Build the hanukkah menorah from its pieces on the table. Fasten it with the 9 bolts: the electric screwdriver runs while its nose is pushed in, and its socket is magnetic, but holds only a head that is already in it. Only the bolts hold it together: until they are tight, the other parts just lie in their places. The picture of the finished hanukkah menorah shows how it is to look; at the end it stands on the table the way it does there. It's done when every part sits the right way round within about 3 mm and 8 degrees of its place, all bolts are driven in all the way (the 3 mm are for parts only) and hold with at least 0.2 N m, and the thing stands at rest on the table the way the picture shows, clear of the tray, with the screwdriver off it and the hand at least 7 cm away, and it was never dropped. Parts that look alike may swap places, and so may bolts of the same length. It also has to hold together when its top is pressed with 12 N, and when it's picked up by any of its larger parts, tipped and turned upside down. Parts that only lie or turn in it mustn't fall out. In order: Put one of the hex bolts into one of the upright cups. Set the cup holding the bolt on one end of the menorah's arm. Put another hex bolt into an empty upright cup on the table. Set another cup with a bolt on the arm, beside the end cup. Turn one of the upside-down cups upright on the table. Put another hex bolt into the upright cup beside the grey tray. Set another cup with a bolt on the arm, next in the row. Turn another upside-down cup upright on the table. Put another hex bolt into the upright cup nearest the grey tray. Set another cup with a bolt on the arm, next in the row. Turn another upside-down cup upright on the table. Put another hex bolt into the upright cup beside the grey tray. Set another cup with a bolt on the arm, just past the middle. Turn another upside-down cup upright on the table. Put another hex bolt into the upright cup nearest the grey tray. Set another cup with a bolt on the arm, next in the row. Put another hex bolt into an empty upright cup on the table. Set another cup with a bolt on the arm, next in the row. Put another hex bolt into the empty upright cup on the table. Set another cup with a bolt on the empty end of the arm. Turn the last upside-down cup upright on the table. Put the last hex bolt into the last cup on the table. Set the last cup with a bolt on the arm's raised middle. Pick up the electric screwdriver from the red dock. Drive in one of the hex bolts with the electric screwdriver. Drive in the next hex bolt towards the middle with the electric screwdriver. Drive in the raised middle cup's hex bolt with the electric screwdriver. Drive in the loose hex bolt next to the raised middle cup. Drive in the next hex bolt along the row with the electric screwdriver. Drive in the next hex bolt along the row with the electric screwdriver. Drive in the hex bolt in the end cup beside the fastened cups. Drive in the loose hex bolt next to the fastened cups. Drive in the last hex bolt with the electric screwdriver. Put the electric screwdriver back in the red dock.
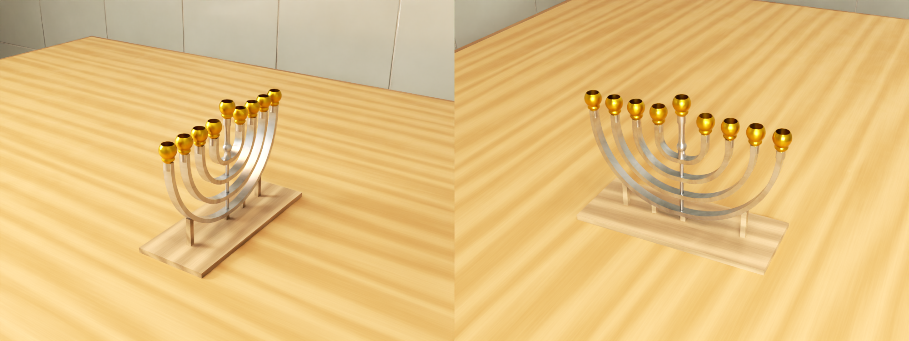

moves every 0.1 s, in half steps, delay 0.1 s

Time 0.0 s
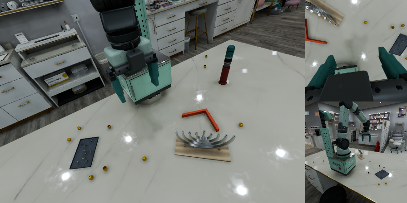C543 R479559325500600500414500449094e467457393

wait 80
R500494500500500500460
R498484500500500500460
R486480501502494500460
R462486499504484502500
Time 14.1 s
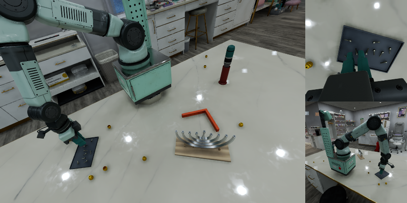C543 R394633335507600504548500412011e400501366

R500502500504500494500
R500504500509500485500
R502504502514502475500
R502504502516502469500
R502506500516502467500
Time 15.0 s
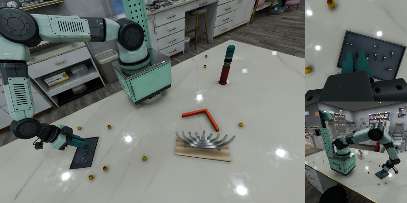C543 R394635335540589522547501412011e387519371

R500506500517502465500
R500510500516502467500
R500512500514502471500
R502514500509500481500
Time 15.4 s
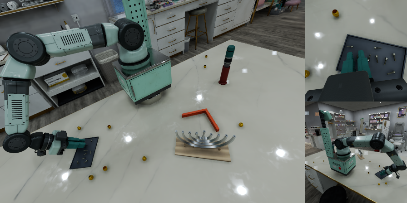C543 R394636335561573531545500411011e384536369

R500512500507500488500
R500508500
R500504500500500500495
hold
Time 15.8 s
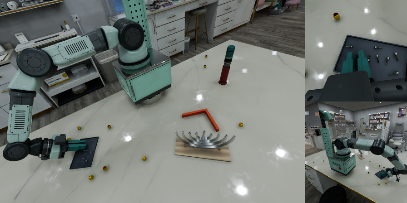C543 R394638335568564535545500411011e385546367

R500502502500500500500
hold
hold
hold
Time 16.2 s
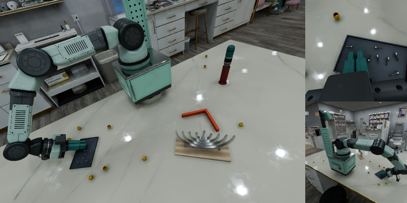C543 R394638335568565535545500411006e385545367

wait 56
R500500500
R504488502500502502500
R506476504498506506500
R513468509493520518500
R519470515490534527500
R523476520489544535500e500376554
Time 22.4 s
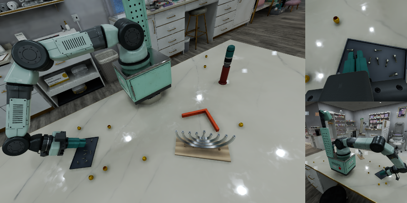C543 R396634336566569529540500408006e383536370

R522486522491544535500
R524492522493544538500
R524494522497544538500
R525496520499544538500
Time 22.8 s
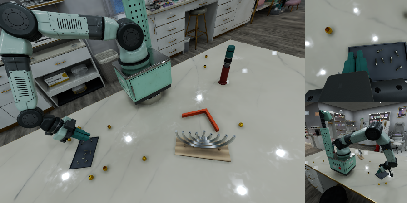C543 R402631341548588503504500400006e387508381

R523498518503544538500
R523498518507544537500
R525496516509544537500
R525496516513544535500
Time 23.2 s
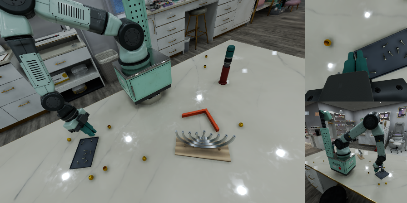C543 R406630344525597494476501403006e397497375

R527498514515544535500
R527500514520544534500
R525500514522544532500
R523500514524544530500
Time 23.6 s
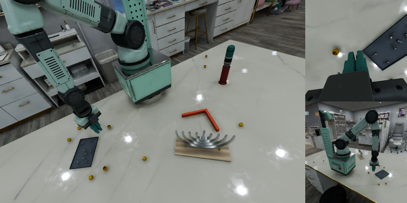C543 R412630348499600501446501416006e421490356

R523500516528544528500
R523500514530542526500
R523502512530542524500e657564442
R521506512531542520500
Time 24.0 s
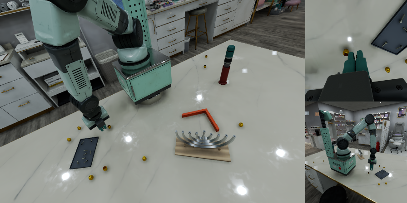C543 R417630351483596523421501438006e453496338

R521510512531538516500
R513514509523526510500
R508516507514516505500
hold
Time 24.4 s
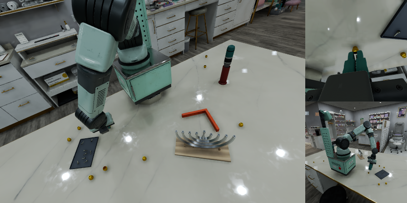C543 R421632354481586548407500462006e474512330

R502504500
hold
hold
hold
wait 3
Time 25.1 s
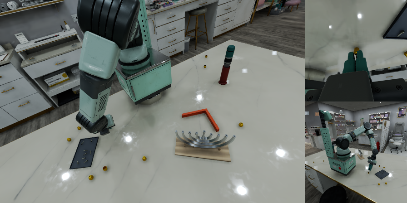C543 R421633354481585549407501464006e474513330

hold
R498502506
R493504516500500502500
R493508519
R495514514
R498516506
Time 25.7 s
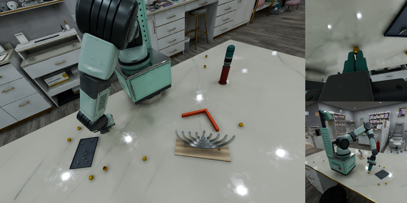C543 R420634357481585549407500463006e472514329

R498516502
R500512500
hold
hold
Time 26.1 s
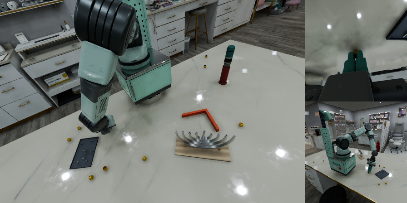C543 R420637357481585549407500464006e472516328

hold
hold
Re482490503
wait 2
R500500498
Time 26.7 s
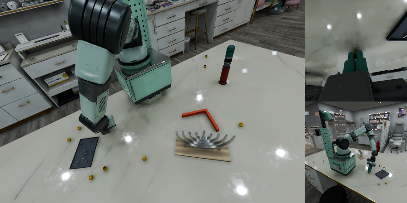C543 R420637357481585549407500463006e469515329

hold
R500500498
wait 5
R500500500500500500520
hold
hold
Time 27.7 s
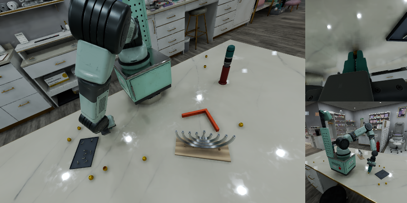C543 R420637357481585549407500463006e469515329

hold
hold
R498502504
R495508512
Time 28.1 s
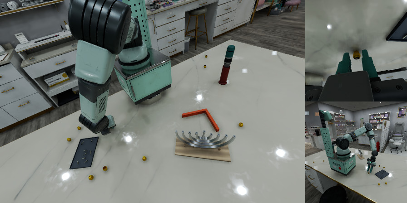C543 R420637357481585549407500463026e469515329

R495510516
R495510514500500500488
R495506510
hold
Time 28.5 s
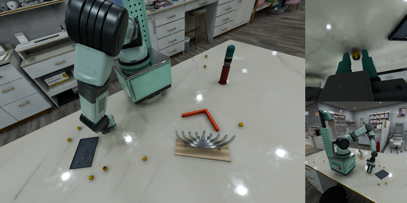C543 R419639359481585549407500463026e467516328

hold
hold
R500498500
R500492500
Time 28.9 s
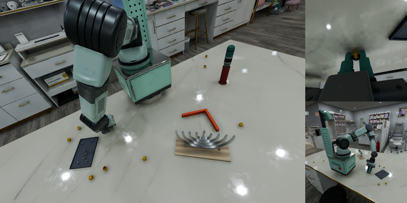C543 R418639360481585549407500464017e467516328

R500486500
R500484500
R500488500
R500494500
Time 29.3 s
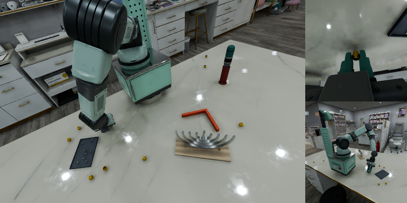C543 R418637360481585549407500464017e467514329

hold
hold
hold
hold
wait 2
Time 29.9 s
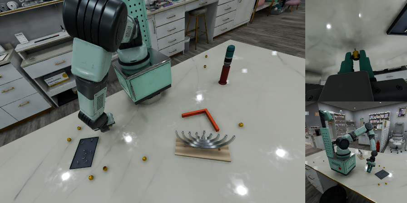C543 R418636360481585549407500464017e468513329

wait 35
R502492498500498500500
R508478497
R527466490500492498500
R552458480500484498500
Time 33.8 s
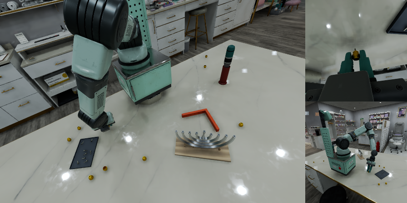C543 R419634360480585549407500463017e469512330

R574458469500476500500
R589462463502472500500
R593468463502470500500
R597470463500470500500
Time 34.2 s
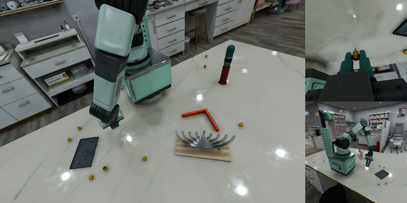C543 R436624353472585545416501446017e491501339

R599470463500470500500
R597468465500470500500e585478565
R597468465500470500500
R599466463500468500500
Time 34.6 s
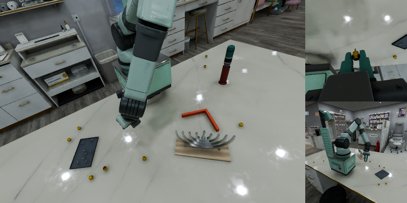C543 R456618345463585537430500429017e509496353

R597466461500468500500
R597468459500470500500
R597470459500470500500
R599468459500470500500
